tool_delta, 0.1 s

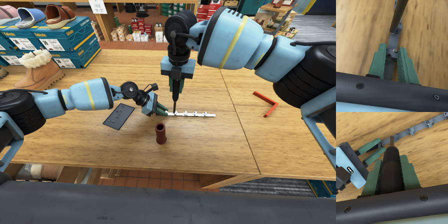R 33 317 360, -1 100 -1, 98 0 -22, 27. L -14 469 356, 74 67 -2, -3 0 -100, 19. Base. Camera 1252, 0 80 61, 100 0 0

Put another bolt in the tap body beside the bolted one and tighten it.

R500500507500500500473 L500500500500500500481 B500500500
